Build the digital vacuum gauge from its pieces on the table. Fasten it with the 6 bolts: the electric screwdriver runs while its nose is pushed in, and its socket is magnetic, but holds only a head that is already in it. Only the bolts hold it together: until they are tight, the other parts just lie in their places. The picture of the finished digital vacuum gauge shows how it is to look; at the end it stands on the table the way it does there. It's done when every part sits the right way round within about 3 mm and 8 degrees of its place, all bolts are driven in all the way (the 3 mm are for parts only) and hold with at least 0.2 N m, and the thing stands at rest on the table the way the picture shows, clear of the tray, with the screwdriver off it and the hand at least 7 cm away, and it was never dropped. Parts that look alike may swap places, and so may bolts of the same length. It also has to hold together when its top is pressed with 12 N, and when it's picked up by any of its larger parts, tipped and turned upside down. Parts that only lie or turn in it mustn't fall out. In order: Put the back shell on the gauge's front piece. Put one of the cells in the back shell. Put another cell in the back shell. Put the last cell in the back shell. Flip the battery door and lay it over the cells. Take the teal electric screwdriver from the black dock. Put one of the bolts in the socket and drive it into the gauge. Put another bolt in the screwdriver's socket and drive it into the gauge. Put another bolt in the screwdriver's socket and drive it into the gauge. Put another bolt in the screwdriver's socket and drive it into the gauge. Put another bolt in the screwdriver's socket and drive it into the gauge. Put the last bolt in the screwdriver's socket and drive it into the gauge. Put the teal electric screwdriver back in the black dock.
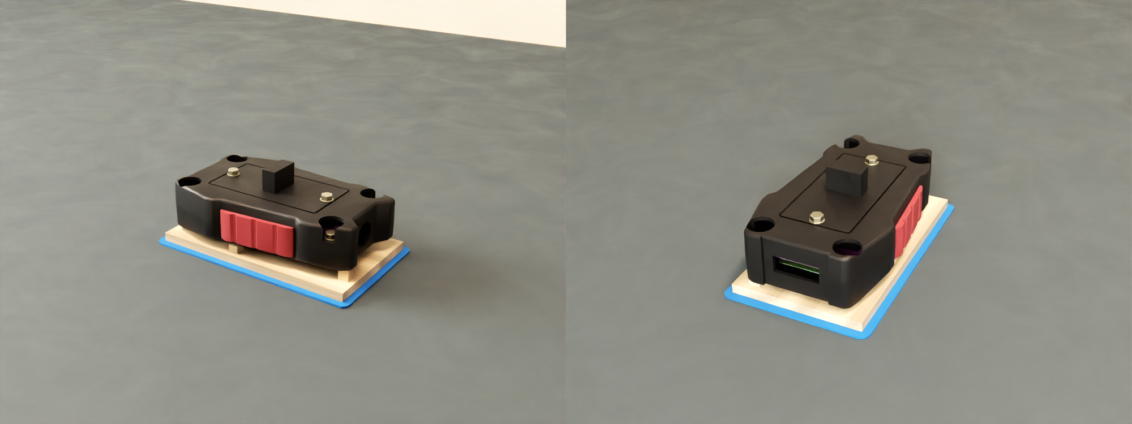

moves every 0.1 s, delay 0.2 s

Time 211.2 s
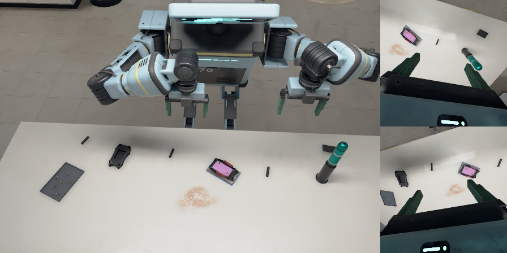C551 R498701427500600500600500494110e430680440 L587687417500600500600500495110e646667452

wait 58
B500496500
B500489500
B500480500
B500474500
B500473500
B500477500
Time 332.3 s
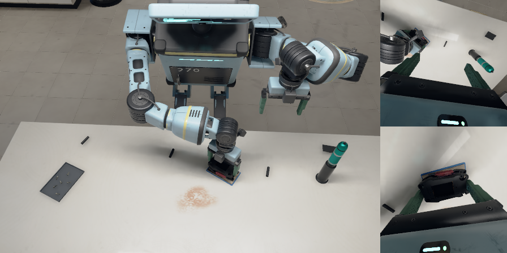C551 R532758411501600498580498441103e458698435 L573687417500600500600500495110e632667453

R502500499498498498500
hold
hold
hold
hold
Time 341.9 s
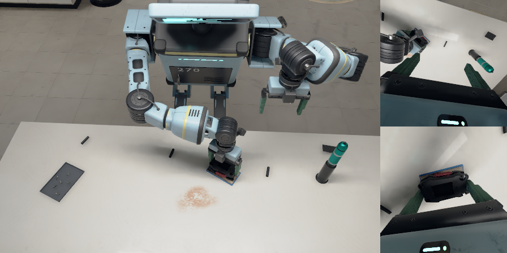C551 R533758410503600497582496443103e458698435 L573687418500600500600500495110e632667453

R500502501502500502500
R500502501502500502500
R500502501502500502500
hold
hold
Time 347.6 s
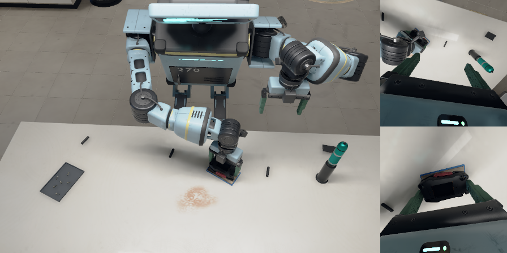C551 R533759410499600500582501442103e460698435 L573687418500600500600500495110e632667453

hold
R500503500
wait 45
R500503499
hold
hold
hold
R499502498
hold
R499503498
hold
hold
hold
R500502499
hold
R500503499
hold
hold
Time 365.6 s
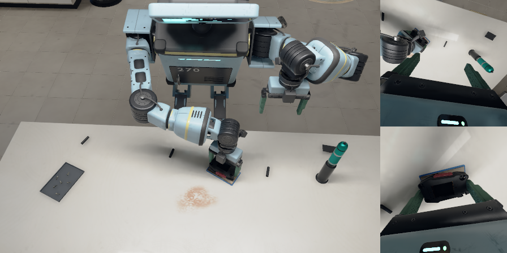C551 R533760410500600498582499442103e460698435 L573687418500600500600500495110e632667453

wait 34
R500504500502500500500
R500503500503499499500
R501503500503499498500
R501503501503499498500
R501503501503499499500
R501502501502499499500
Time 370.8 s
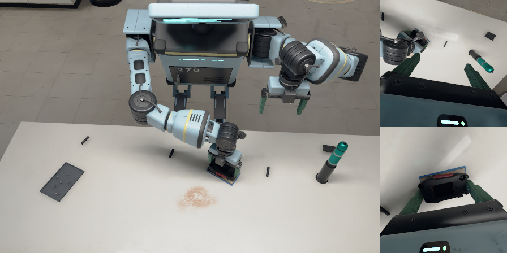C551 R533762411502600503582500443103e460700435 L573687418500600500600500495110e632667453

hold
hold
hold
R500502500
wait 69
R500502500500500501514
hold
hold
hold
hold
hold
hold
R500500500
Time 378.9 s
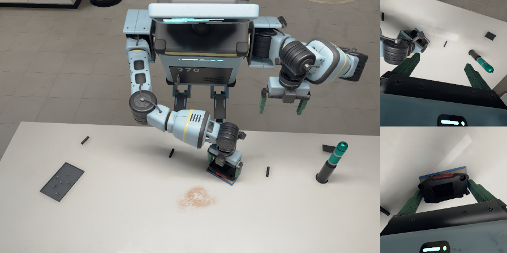C551 R533762411502600503582500443110e460700436 L573687418500600500600500495110e632667453

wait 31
R500499500
R500496500
R500491499
R499485499
R497480500500501500500
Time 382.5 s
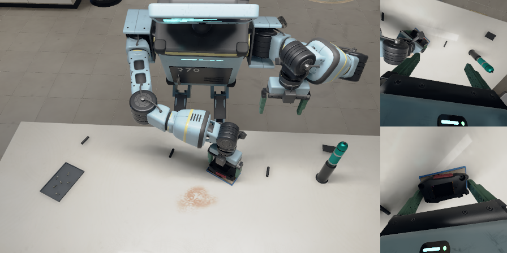C551 R533761411502600503582500443110e460700435 L573687418500600500600500495110e632667453

R493478501500502500500
R487480503500504500481
R475487505500507500500
R465493508500510500467
R457498511501513500500
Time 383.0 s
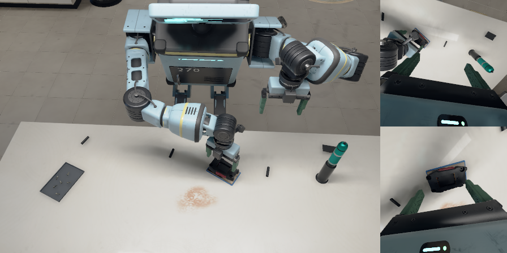C551 R530752411502600503581500441102e456695434 L573687418500600500600500495110e632667453

R453500513501514501481
R451501514501514501500
R450501513500514501500
R449501511500515501500
R449501511501515501500
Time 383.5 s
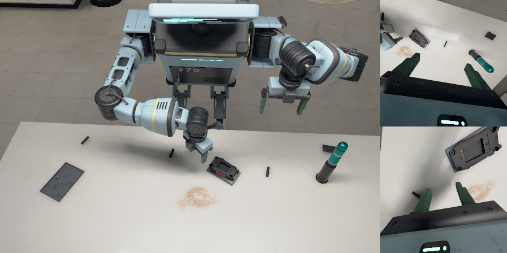C551 R505750418502600502563500422058e432695436 L573687418500600500600500495110e632667453

R449501512501514501500
R449500513500514501500
R450501513500514501500
R451502513501514501500
R451501513501514501500
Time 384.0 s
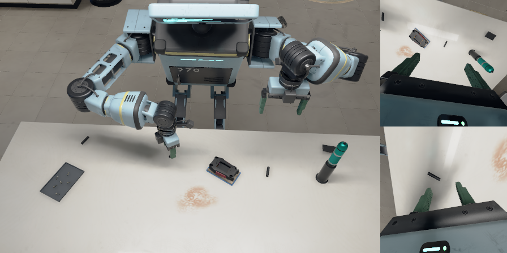C551 R477750425501600501540500408058e406695446 L573687418500600500600500495110e632667453

R451500513500514501500
R451501513500515500500e463494539
R450502513500515500500
R450502514500514501500
R450501514500514501500
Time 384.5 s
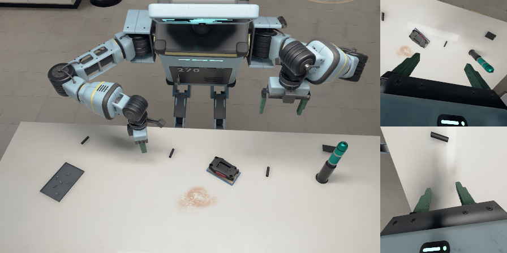C551 R451751432501600501513501401058e384694465 L573687418500600500600500495110e632668453

R450500514500514501500
R451500514500514500500
R450500513500514500500
R450500512500514501500
R450500512500514501500
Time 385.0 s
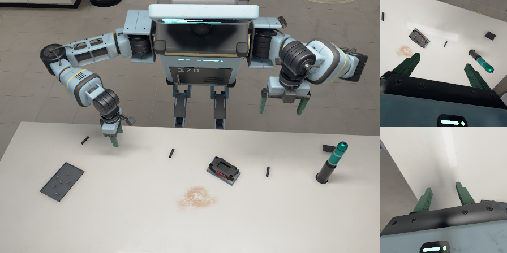C551 R427751439501600500490500401058e370692491 L573687418500600500600500495110e632668453

R451503512500515501500
R453507512500514500500
R457511511500513500500
R464515510500512501500
R473515508500509501500
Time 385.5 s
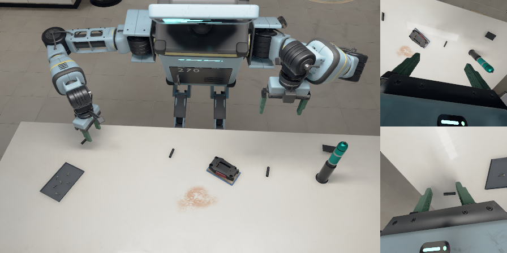C551 R400753446501600500464500407058e366688514 L573687418500600500600500495110e632668453

R482512505500506500500
R490508502500504500500
R496504501
hold
hold
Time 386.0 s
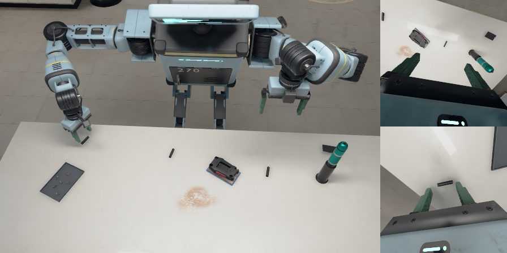C551 R387759450500600500450500413058e366687522 L573687418500600500600500495110e632668452

hold
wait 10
R499502500
R498505499
R497508500
R496510500
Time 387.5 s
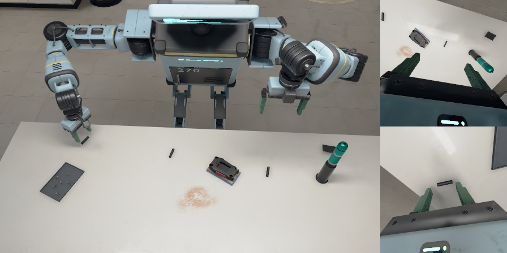C551 R387760450500600500450500413058e366687522 L573687418500600500600500495110e632668452

R497511500
R499510500
R500508499
R501505499
hold
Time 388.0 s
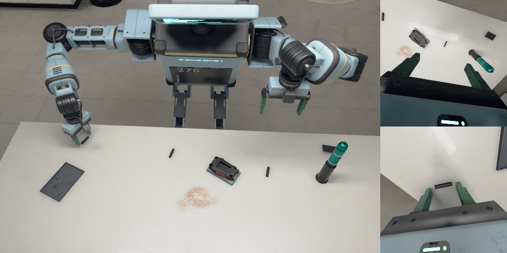C551 R386765450500600500450500413058e366687521 L573687418500600500600500495110e632668452

R500501500
R500500500500500500460
R500500500500500500460
R500500500500500500460
R500500500500500500460
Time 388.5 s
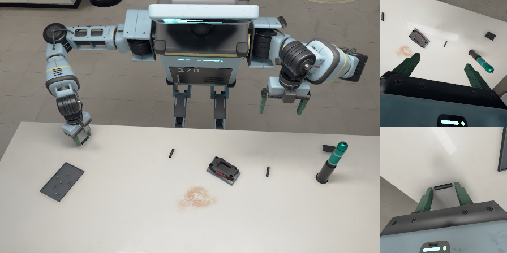C551 R386766450500600500450500413053e366688520 L573687418500600500600500495110e632668452

R500500501500500500490
R500500500500500500490
R500500500500500500490
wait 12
R500498500
R500494500
R500488500
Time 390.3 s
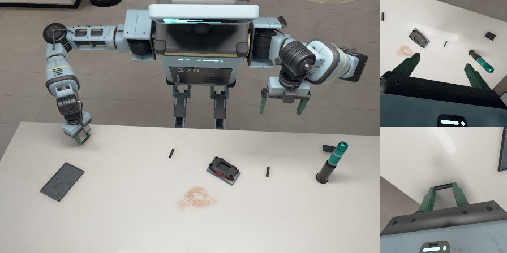C551 R386766450500600500450500413042e366688520 L573687418500600500600500495110e632668452

R502482500
R507478498500502500500
R514476496500505500500
R524478494500509500500
R533482492500512500500
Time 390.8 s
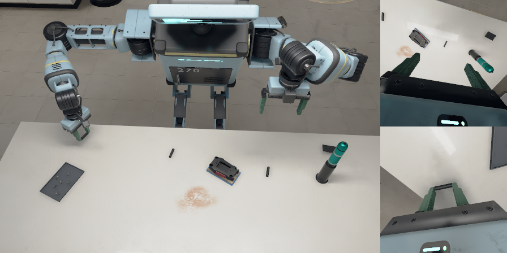C551 R388757449500600500448500415042e366687522 L573687418500600500600500495110e632668452

R540488490501513500500
R544493488501514500500e502505465
R546497487500515500500
R548498486499516500500e507504458
R548500487500516500500
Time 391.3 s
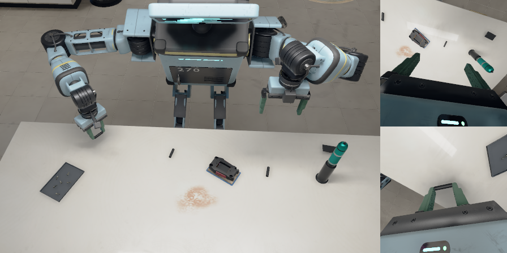C551 R408750444500600500430500429042e366689510 L573687418500600500600500495110e632667453

R548500487500516500500
R549501488500516499500e517506453
R549501488500516500500
R548500488500516500500
R549500487500515499500
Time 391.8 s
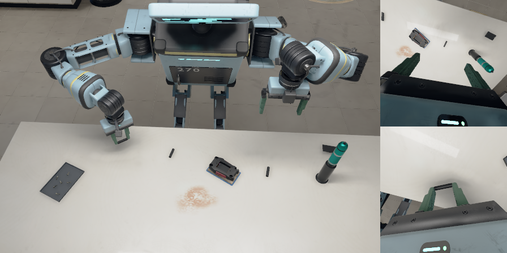C551 R431750438500600500413500450042e372692486 L573687418500600500600500495110e632667453

R549500487500515499500
R549500487500516500500e535503458
R549500486500516500500
R549500486499516500500
R550501487499516500500
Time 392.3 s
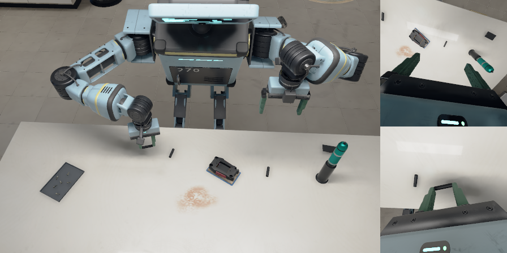C551 R460750430500600501402500480042e387695462 L573687418500600500600500495110e632667453

R550500487500515500500
R550501487500515499500e545501474
R549501488499516499500
R549501488499516500500
R549500488500515500500
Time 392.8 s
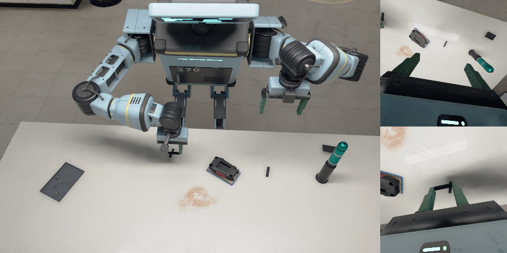C551 R487751422500600500400500509042e410697444 L573687418500600500600500495110e632667453

R548500487500515500500
R548500487499516499500
R547500488499515499500
R545500489500514500500
R541502490500513500500
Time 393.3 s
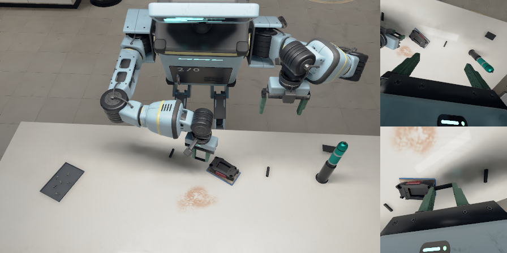C551 R513751415500600500407500538042e436698436 L573687418500600500600500495110e632667453

R535503491499511500500
R526503493499508499500
R516502495499505499500
R508501497500503500500
R503500499500501500500
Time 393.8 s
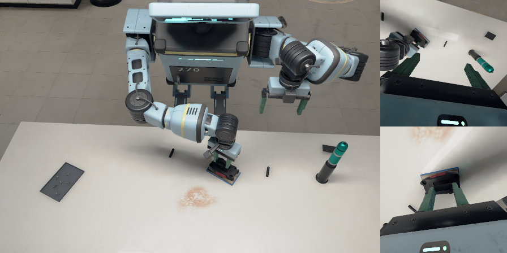C551 R531752411500600500416500555042e457698435 L573687418500600500600500495110e632667453

hold
hold
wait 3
R499501500
R499503500
R500504500
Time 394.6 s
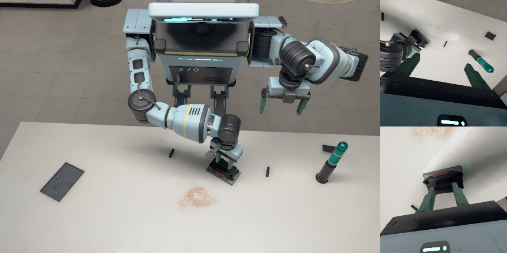C551 R533752410500600500418500557042e460698435 L573687418500600500600500495110e632667453

R500505500
R500505500
R500505500500501500500
R500505499
R500505500
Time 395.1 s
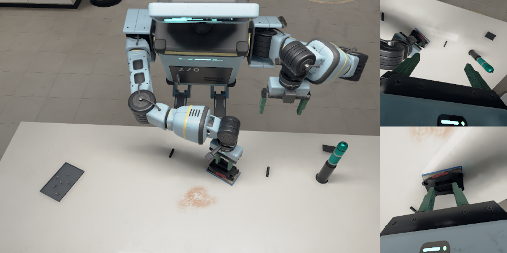C551 R533754410500600500418500557042e460700436 L573687418500600500600500495110e632667453

R499505500
R499505500
R500505500
R500505500
R500505500
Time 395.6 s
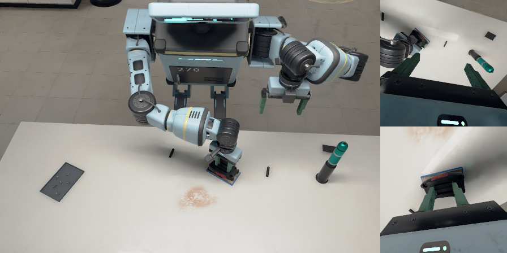C551 R532757410500600500418500557042e460701436 L573687418500600500600500495110e632667453

hold
R499502500
R500502500
R500503500
R500503500
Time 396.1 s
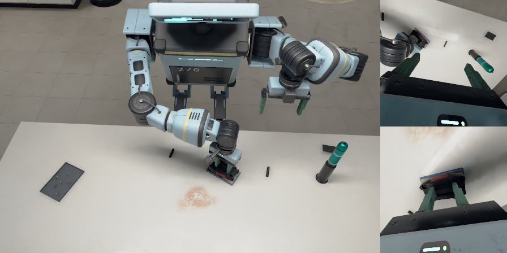C551 R532759410500600500418500557042e460702436 L573687418500600500600500495110e632667453

R500503500
R500503500
R500500500
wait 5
R500500500500500500514
R500500500500500500504
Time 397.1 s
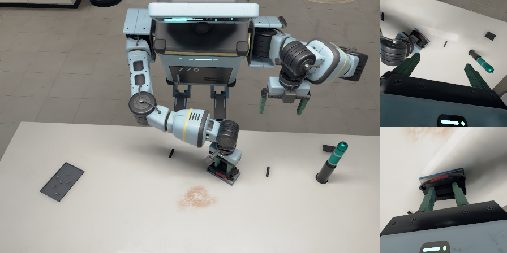C551 R532760410500600500418500557042e460702436 L573687418500600500600500495110e632667453

hold
hold
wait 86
L500501500
R500497500 L501505499500504500500
R499492500 L502511498500508500481e504501504
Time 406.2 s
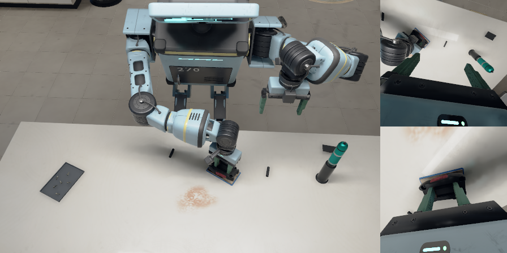C551 R532760410500600500418500557046e460702436 L573687418500600500600500495110e632667453

R497486499 L502520498500514500500e507500507
R494483500 L502529498500521500460e509502509
R487481502 L502538497500527500460
R477482504 L503542497500530500460
R467483504 L502544496500532500462e507519503
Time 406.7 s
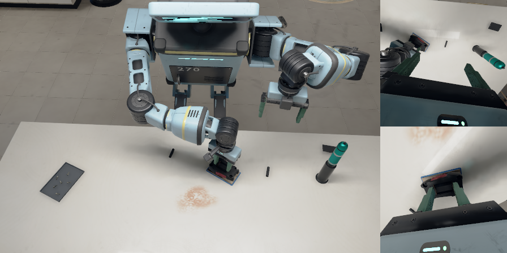C551 R531754410500600500418500557046e458700435 L574695417500600500597500474110e635668455

R459486505 L502545496500533500500
R453488505 L502546496500534500500
R450488506 L502547495500535500500
R449490507 L502548495500536500500
R449491507 L503549496500536500500e503518503
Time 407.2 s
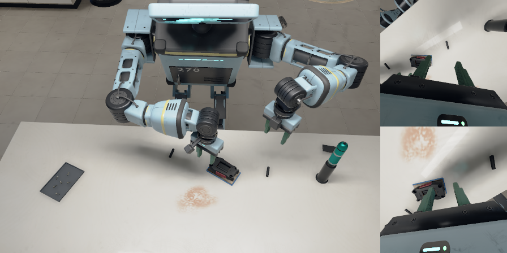C551 R513746412500600499418501557046e439697435 L575719414500600500565500424058e638679456

R449491507 L503550496500536500500
R448490506 L503550495499535500500
R448491507 L503546496500531500500
R449489506 L504538496500527500500
R449490506 L503527497500520500500
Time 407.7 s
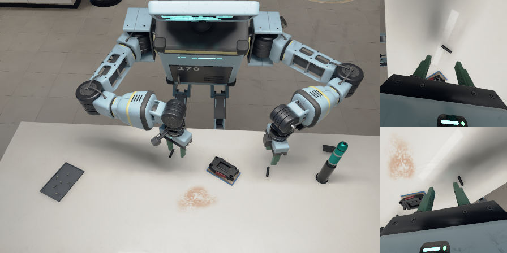C551 R488741416501600499418501557046e413694443 L576743412500600500511500401058e639689457

R450491506 L502517498499513501500
R453491506 L501507499
R460491506
R471493504 L500500500
R482496502
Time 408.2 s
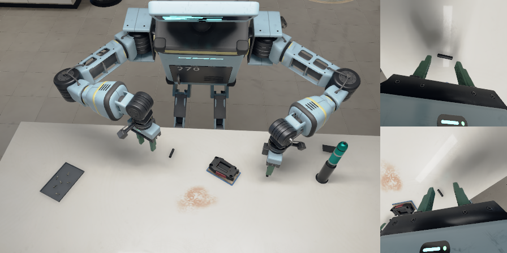C551 R458735420501600500418501557046e391692457 L578759411500600500473500404058e639695457

R491499501
hold
hold
hold
hold
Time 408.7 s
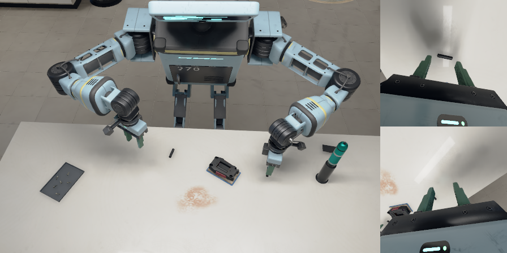C551 R449733421500600500418500557046e386691464 L578759411500600500473500404058e639695457

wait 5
L499502499
L498505499500501499500
L497509499
L497511499
L498511499
L499511499
